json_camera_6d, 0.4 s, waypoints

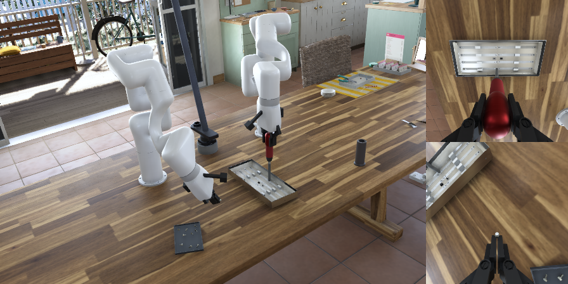R 2 207 1445, 52 65 55, -10 68 -72, 2. L 221 -14 1537, 6 88 46, -49 -37 79, 35. Camera 920, -8 -88 -46
{"right": {"position": [0.002, 0.207, 1.445], "rotation": [0.847, -0.326, -0.421, -0.098, 0.682, -0.725], "gripper": 0.002}, "left": {"position": [0.221, -0.014, 1.537], "rotation": [-0.867, 0.279, -0.413, -0.494, -0.373, 0.785], "gripper": 0.035}}

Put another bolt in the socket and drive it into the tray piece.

{"right": {"position": [0.040, 0.197, 1.484], "rotation": [0.676, -0.704, -0.218, 0.250, 0.497, -0.831], "gripper": 0.000}, "left": {"position": [0.220, -0.014, 1.538], "rotation": [-0.866, 0.281, -0.413, -0.496, -0.378, 0.782], "gripper": 0.000}}
